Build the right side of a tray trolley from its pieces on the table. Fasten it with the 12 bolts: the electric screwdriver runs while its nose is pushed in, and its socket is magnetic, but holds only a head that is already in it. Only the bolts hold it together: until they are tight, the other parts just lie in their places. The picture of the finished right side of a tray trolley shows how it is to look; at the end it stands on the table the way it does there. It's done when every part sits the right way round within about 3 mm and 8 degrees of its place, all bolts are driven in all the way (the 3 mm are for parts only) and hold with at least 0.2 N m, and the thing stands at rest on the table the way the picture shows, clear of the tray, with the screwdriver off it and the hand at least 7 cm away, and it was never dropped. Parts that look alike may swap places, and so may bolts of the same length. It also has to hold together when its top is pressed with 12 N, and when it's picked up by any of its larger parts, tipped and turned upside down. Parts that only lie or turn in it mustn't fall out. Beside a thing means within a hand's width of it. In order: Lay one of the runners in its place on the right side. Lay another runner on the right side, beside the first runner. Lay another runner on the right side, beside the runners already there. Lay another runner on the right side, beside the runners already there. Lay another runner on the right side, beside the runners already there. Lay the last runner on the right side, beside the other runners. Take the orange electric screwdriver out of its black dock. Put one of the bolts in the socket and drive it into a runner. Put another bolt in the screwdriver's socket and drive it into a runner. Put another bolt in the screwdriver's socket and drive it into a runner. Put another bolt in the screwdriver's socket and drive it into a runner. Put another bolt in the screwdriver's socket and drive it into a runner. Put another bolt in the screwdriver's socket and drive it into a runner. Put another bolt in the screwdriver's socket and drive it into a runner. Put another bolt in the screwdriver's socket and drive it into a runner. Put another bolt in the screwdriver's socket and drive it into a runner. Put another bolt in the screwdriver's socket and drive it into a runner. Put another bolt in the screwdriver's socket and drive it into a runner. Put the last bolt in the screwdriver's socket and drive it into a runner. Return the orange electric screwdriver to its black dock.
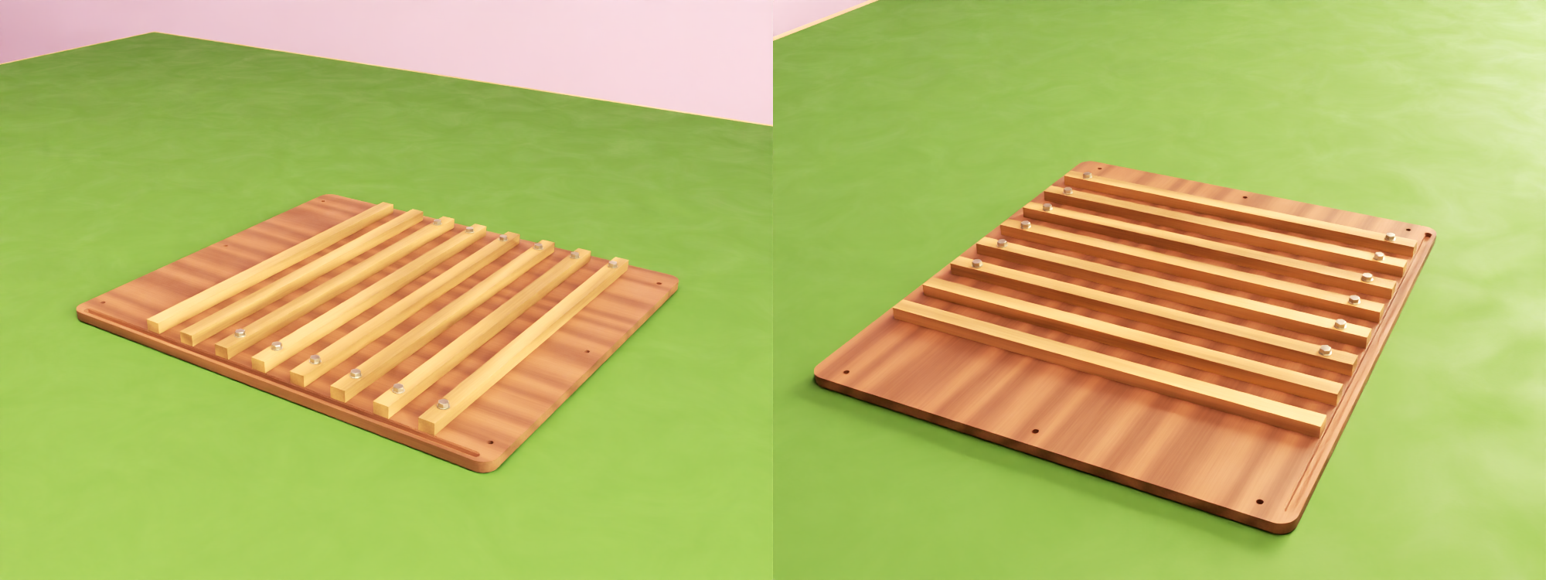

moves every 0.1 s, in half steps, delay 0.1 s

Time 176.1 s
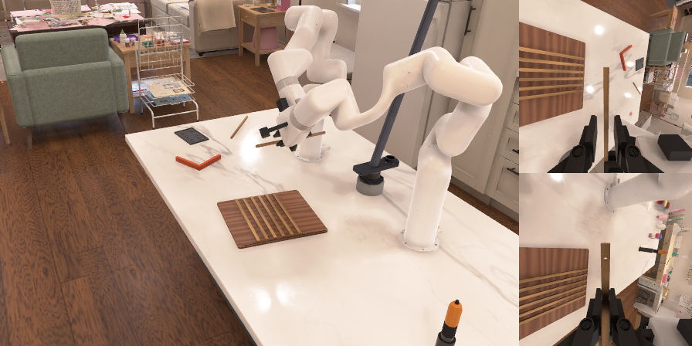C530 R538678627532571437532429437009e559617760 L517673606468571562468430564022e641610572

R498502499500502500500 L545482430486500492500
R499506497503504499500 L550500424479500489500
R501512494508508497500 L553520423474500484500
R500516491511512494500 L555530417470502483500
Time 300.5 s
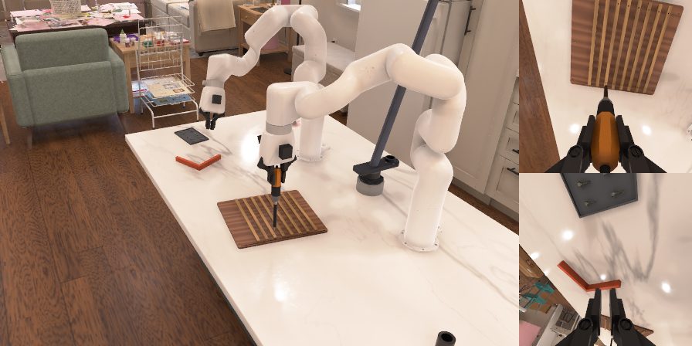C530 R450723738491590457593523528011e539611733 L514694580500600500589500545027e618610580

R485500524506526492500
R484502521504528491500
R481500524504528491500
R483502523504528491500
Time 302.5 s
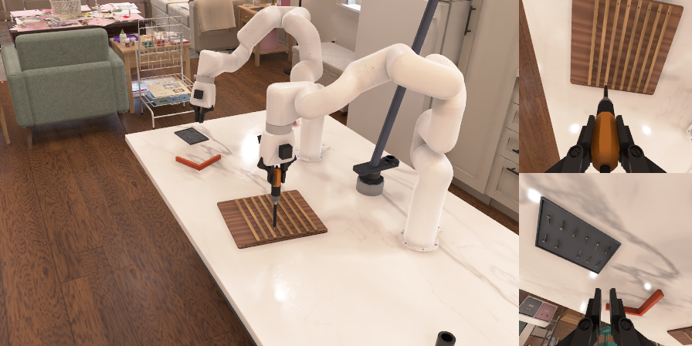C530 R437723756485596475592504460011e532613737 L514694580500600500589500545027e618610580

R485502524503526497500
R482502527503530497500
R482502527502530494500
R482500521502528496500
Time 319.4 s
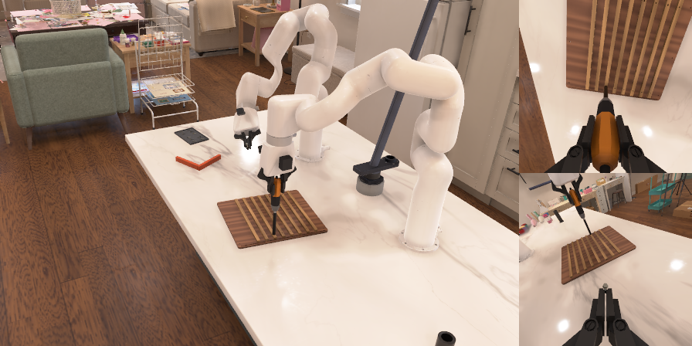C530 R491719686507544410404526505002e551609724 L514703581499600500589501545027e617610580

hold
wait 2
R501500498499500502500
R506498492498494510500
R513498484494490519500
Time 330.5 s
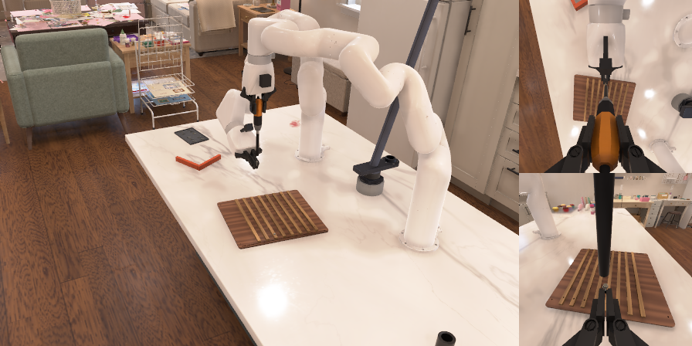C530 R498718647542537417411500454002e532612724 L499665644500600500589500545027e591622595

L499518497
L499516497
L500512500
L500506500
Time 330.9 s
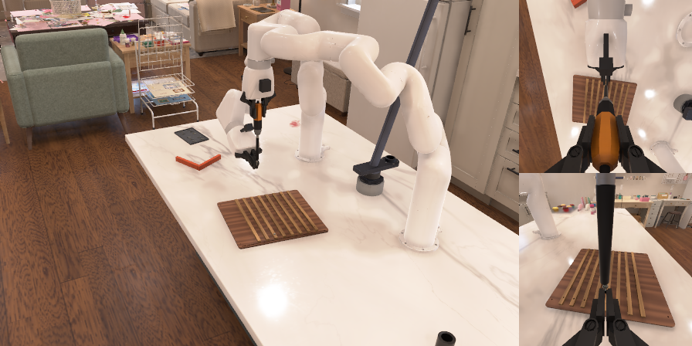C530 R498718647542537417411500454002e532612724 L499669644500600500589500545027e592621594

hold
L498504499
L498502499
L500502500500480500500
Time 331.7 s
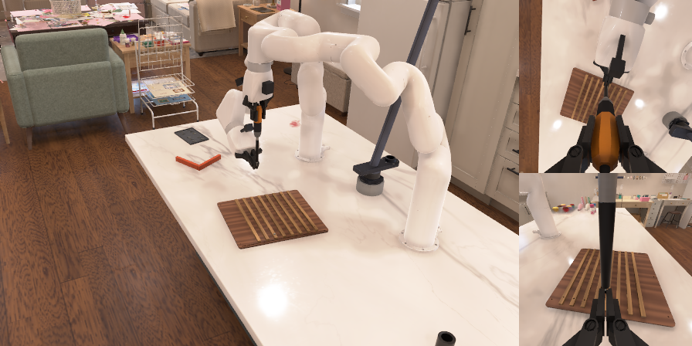C530 R498718647542537417411500454002e532612724 L499670644500600500563500577027e593621595

L500498500500448500500
L500498500500498500500
L500500500500550500500
L500500500500590500500
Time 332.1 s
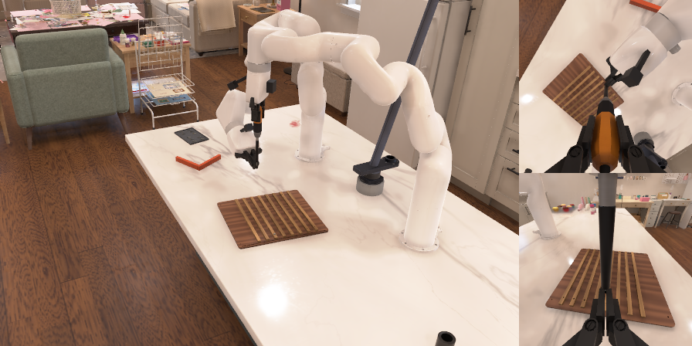C530 R498718647542537417411500454002e532612724 L499671644500600500541500591027e593621595

L500498500500608500500
L500498500500614500500
L499500502500614500500
L499500502501606498500
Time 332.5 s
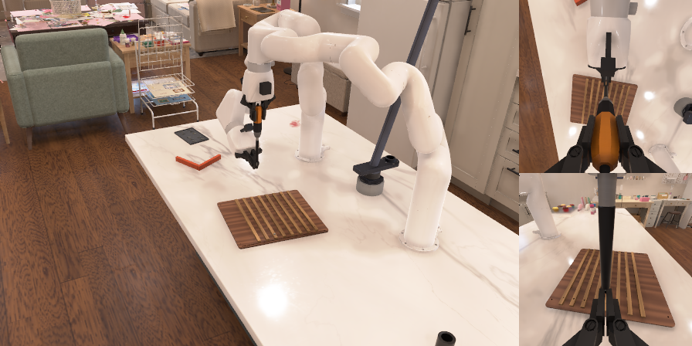C530 R498718647542537417411500454002e533612724 L499671644499600500596501529027e592621593

L499500502500594500500
L500500500500554500500
L500500500500506500500
L500500500502458501500
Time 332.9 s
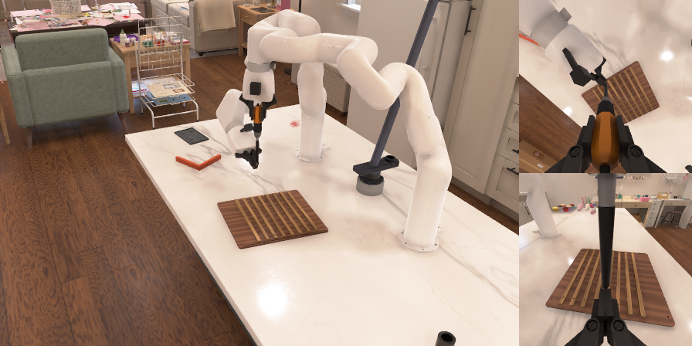C530 R498718647542537417411500454000e532612724 L499671644500600499597500476027e591622593

L500498500502422501500
R500500500 L500498500500522500500
hold
hold
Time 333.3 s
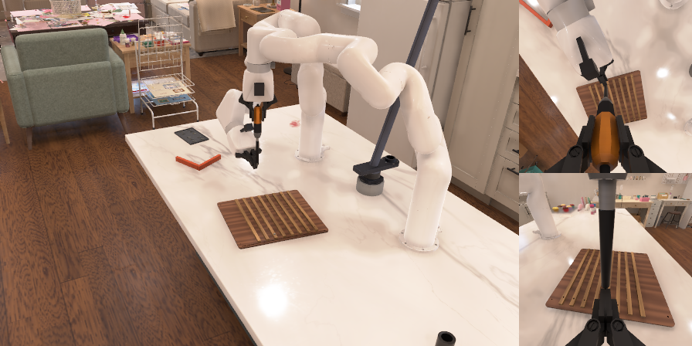C530 R498718647542537417411500454000e532612724 L499671644500600500598500480027e591621593

hold
L500500500
hold
hold
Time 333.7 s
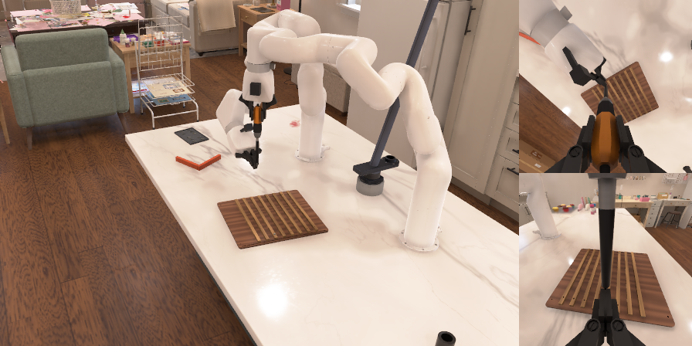C530 R498718647542537417411500454000e532612724 L499671644500600500598500479027e591621593

hold
hold
hold
hold
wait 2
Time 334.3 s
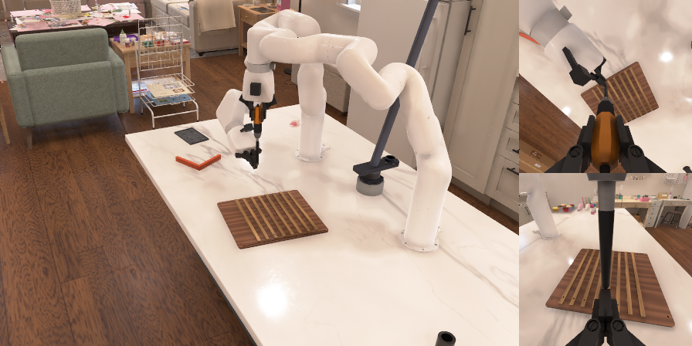C530 R498718647542537417411500454000e532612724 L499671644500600500598500479027e591621593

hold
hold
hold
hold
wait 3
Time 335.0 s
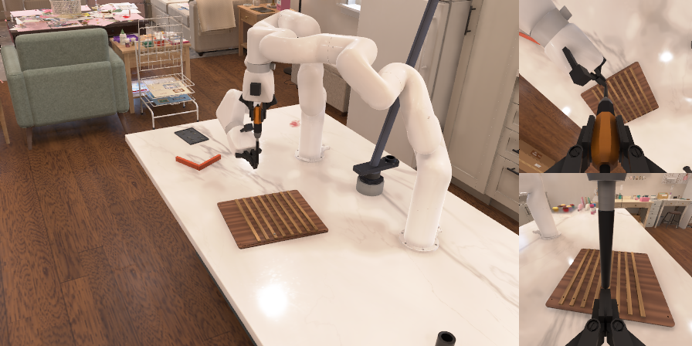C530 R498718647542537417411500454000e532612724 L499671644500600500598500479027e591621593

hold
hold
R500500500500500500514
R500500500500500500511
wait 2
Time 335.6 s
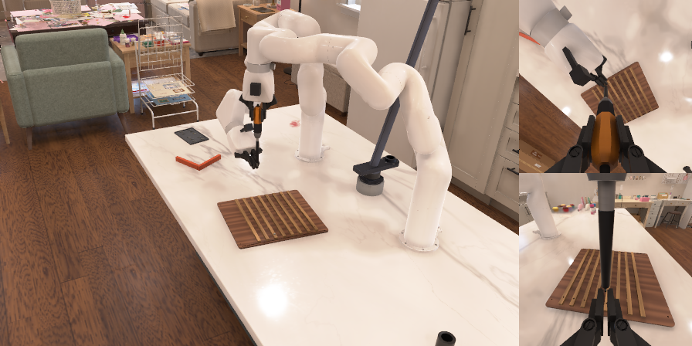C530 R498718647542537417411500454009e532612724 L499671644500600500598500479027e591621593

hold
hold
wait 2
R498500506
R489500519 L500498500
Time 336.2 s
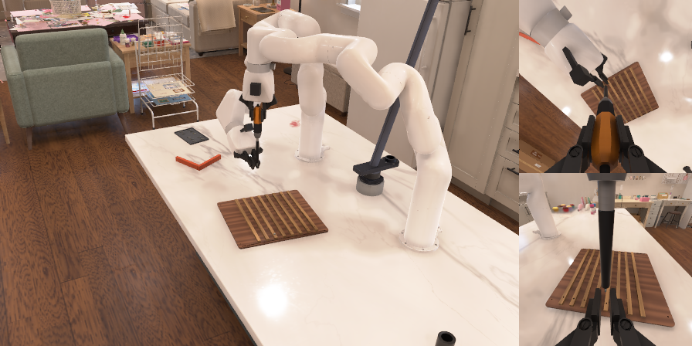C530 R498718648543537417411500454011e532612724 L499671644500600500598500479027e591621593

R479498539 L500496500
R467498560 L500492500
R463500569 L502492496
R464502567 L506496487
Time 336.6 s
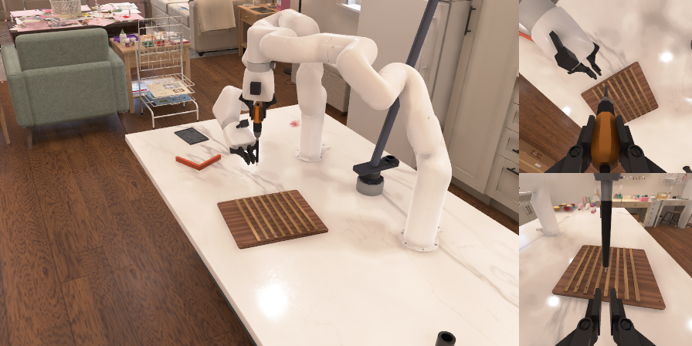C530 R492718659542537417411500455011e531613727 L499670644500600500598500479027e591621593

R473500552 L510500472
R482500536 L515502454
R493500517 L520504439
L526510420
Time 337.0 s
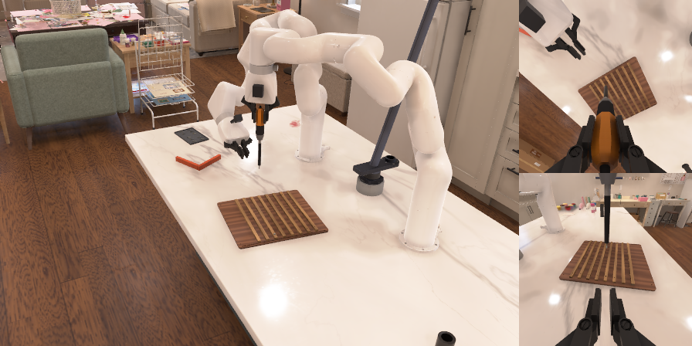C530 R488718667542537417411500454011e529614729 L502671637500600500598500479027e595619590

L530512406
L531516404
L532518407
L532520405
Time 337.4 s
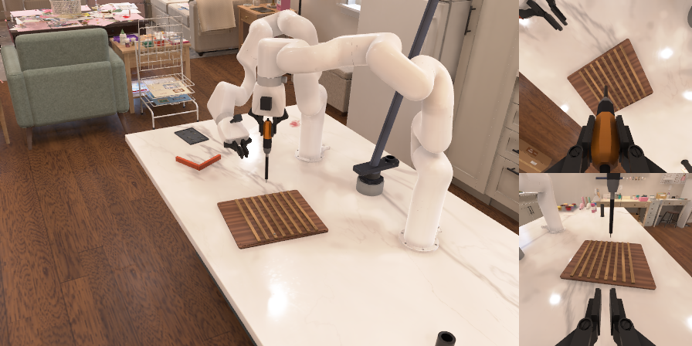C530 R488718667542536417411500454011e528614730 L508674617500600500598500479027e608612584

L531520402
L534522406
L533524408
L529526419
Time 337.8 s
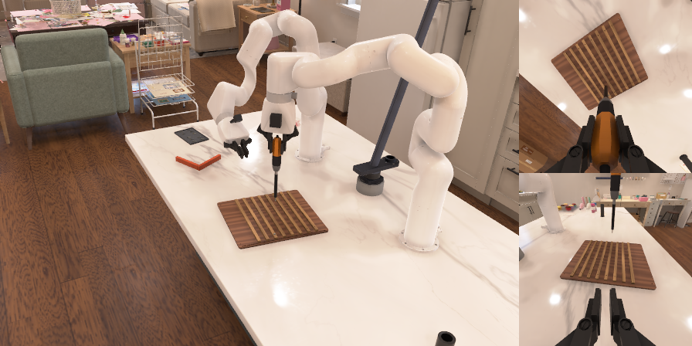C530 R488718667542536417411500454011e528614730 L516680594500600500598500479027e622609582

L524532439
L516538457
L511542470
L504542486
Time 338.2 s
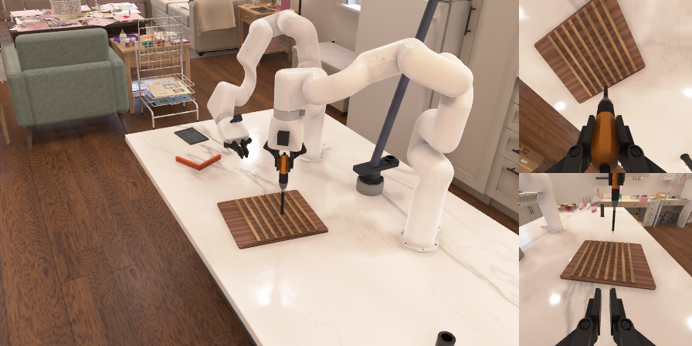C530 R488718667542536417411500454011e528614730 L520687584500600500598500479027e625609581

L502536496
L500524500
L499514502
hold
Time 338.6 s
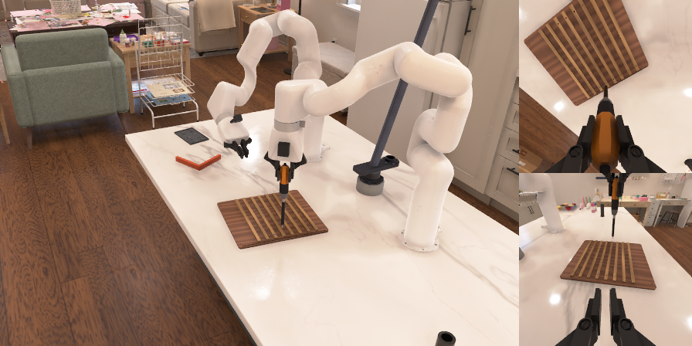C530 R488718667542537417411500454011e528614730 L520694583500600500598500479027e624609581

hold
hold
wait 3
R499500502
R497500503503502497500
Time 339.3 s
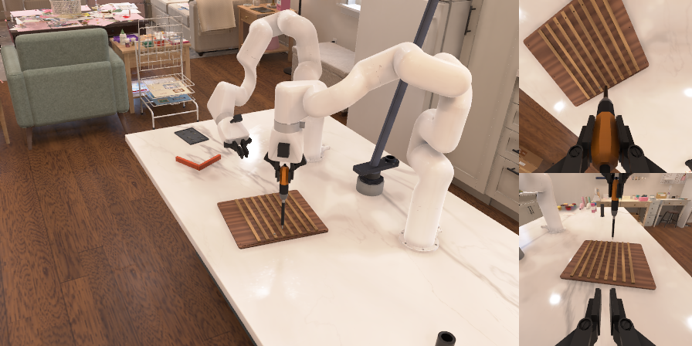C530 R488718667542537417411500454011e528614730 L520694583500600500598500479027e624609581

R496502505505504493500
R493504506508504492500
R492508508509506489500
R491508511513510486500
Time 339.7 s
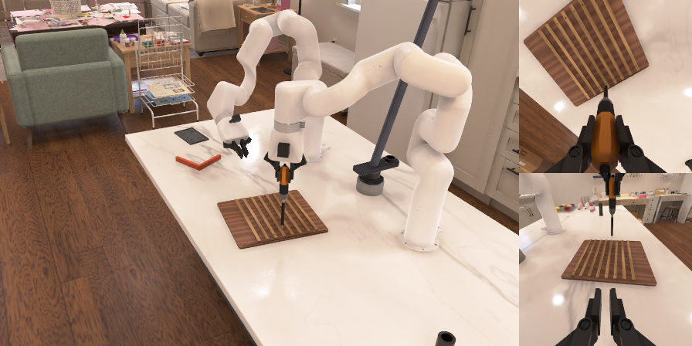C530 R487719668542538418410505456011e528614730 L520694583500600500598500479027e624609581

R490510513516512483500
R487510516519512482500
R486512518520514478500
R482514521521518476500
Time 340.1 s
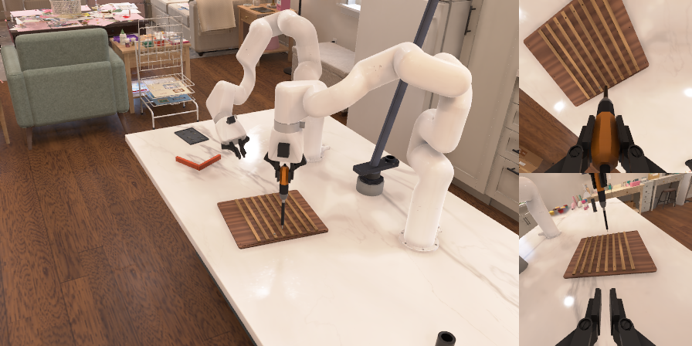C530 R484721672540543419408523467011e528614730 L520694583500600500598500479027e624609581

R482514523524520475500
R480516526527522473500
R477516529529526469500
R478516530529528469500
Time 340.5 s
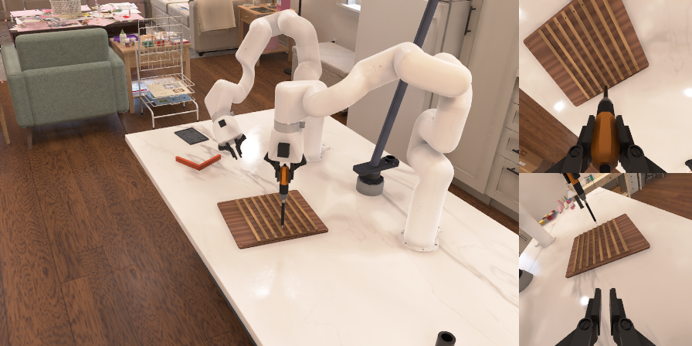C530 R480724677537550421412545487011e528614730 L520694583500600500598500479027e624609581

R474518535530532467500
R473518536530534465500
R473518538530536465500
R472516540532538466500e500500509
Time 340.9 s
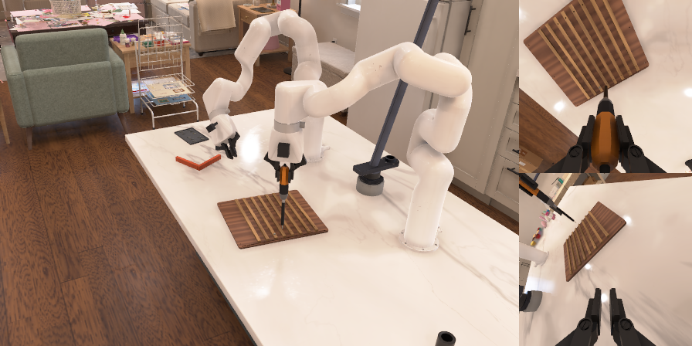C530 R475728683533557424425564515011e527614731 L520694583500600500598500479027e624609581

R470516544533542464500
R469516546533546464500
R469516546531548463500
R468516549531550463500
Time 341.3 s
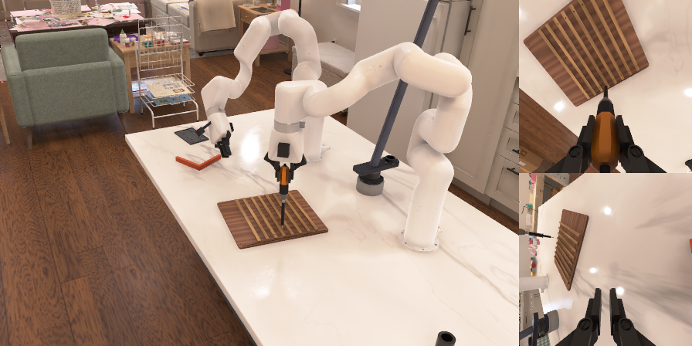C530 R468732693526567431458572555011e527614732 L520694583500600500598500479027e624609581

R467514551530552465500
R467512551530554465500
R468510554530558467500e501500507
R467510556529560469500
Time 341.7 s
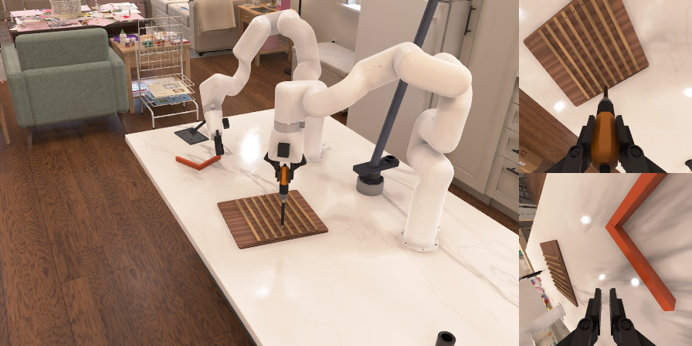C530 R461735705519576438504562578011e527615733 L520694583500600500598500479027e624609581

R467508556526560470500
R467506556525560472500
R468506558525562472500
R469504556522564475500e500500509
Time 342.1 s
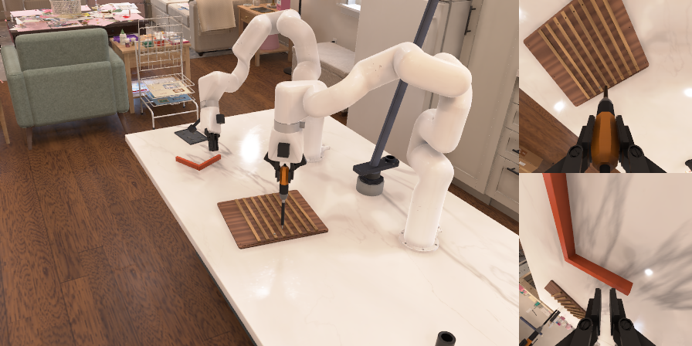C530 R454736717511584447552541575011e526615734 L520694583500600500598500479027e624609581

R472504555520564478500
R471500557520564480500
R472498555517562481500
R473496558516562483500
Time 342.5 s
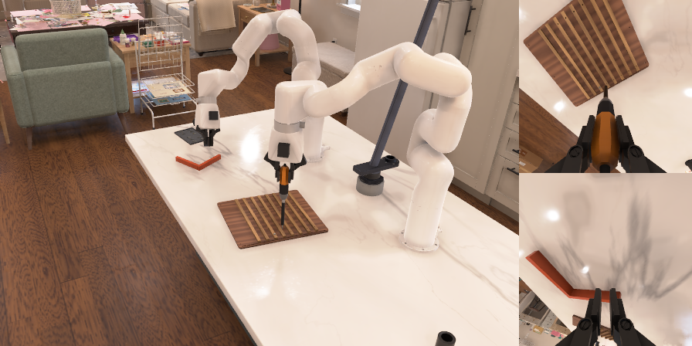C530 R448737727503589455583522551011e526615735 L520694583500600500598500479027e624609581

R476498551513560484500e499502506
R474496550512558488500
R478496551511558490500
R480492546510556491500
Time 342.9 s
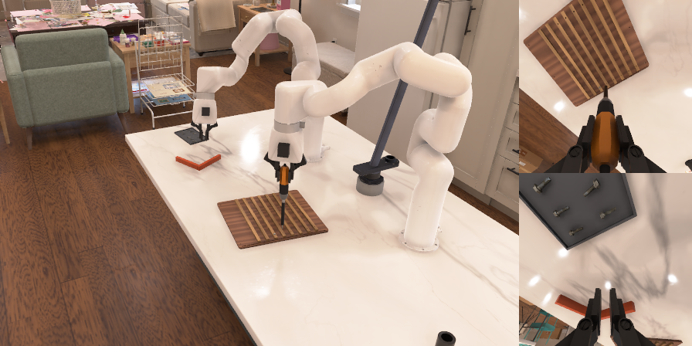C530 R443736739496594465599508510011e526615736 L520694583500600500598500479027e624609581

R480492546508552491500
R481492544508550492500e500502509
R483494539506546496500
R484492537505544498500
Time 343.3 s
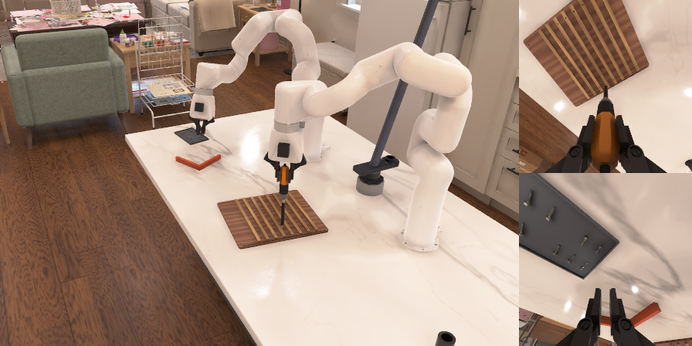C530 R438735750490596475594502467011e526616737 L520694583500600500598500479027e624609581

R485492535503540497500
R488494532503536497500
R491494526503532499500
R490492522503528499500
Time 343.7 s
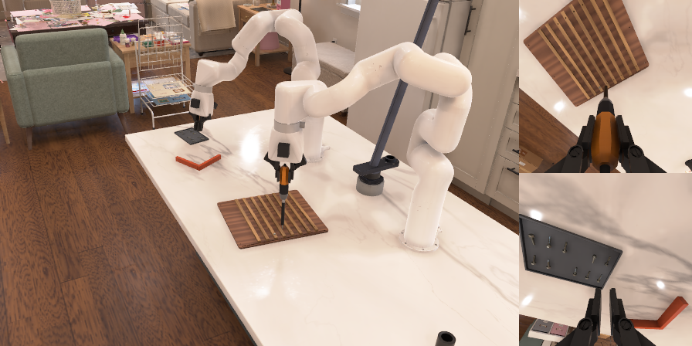C530 R436733757485597480583501444011e525616736 L520694583500600500598500479027e624609581

R490494522503526499500e502500505
R492496518502520501500
R496498514502516501500
R496496509500512500500
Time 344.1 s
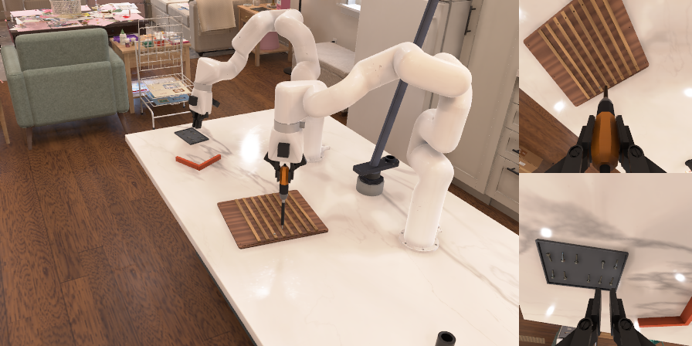C530 R434732761483597485570502429011e525616737 L520694583500600500598500479027e624609581

R498498506500508500500
hold
hold
hold
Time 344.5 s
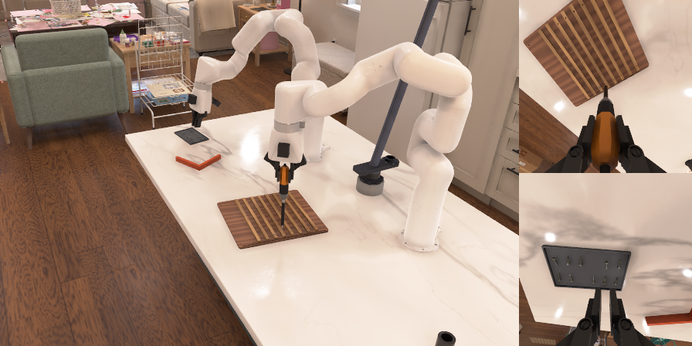C530 R433731763481597487566502425011e525616737 L520694583500600500598500479027e624609581

hold
hold
hold
hold
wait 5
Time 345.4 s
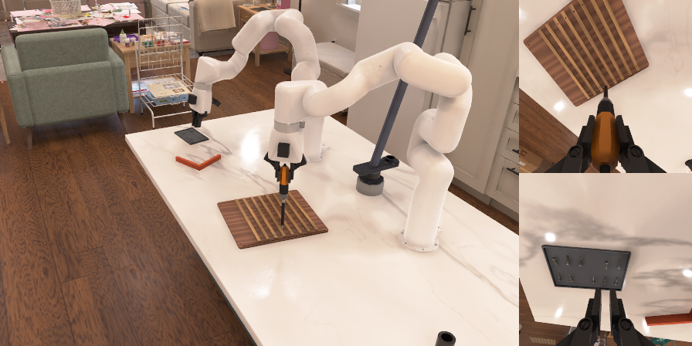C530 R433731763481597487566502425011e525616737 L520694583500600500598500479027e624609581

hold
hold
hold
hold
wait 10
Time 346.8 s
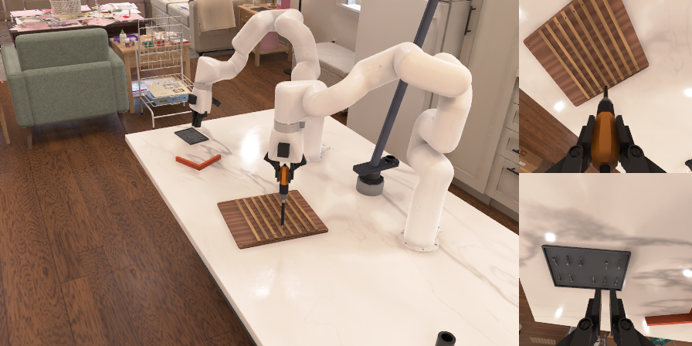C530 R433731763481597487566502425011e525616737 L520694583500600500598500479027e624609581

hold
hold
hold
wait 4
R500502500 L500500500
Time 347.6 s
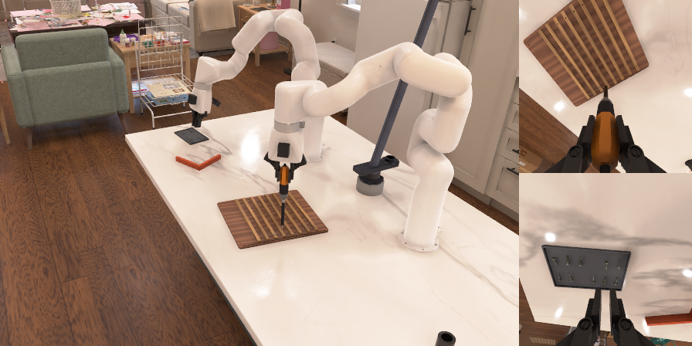C530 R433731763481597487566502425011e525616737 L520694583500600500598500479027e624609581

R502510501500502500500 L500504500
R502524501 L503512499
R501538498500502500500 L503518499
R500544496500502500500 L503520499
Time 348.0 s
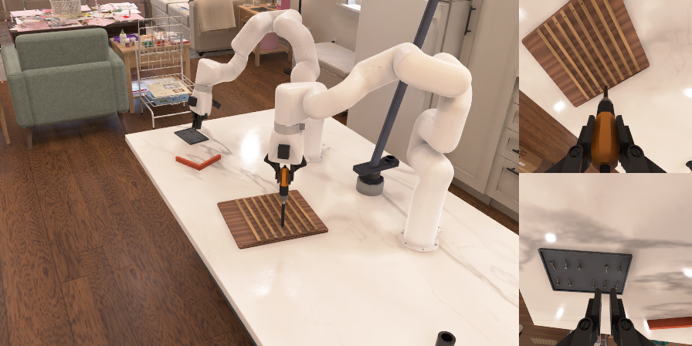C530 R433735763481597487565502424011e524616737 L520696583500600500598500479027e624609581

R500542496500502500500 L502514501
R499534497 L502510501
R498526499 L500506500
R497518501
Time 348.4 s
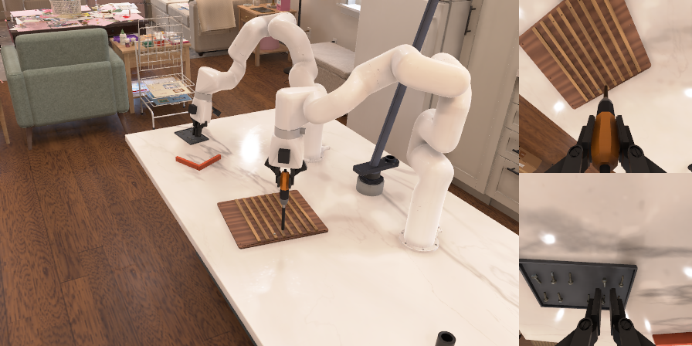C530 R433743762481597487564502423011e519619739 L521699583500600500598500479027e623609581

R499512502 L500504500
hold
R501502503
R502502501500502500500
hold
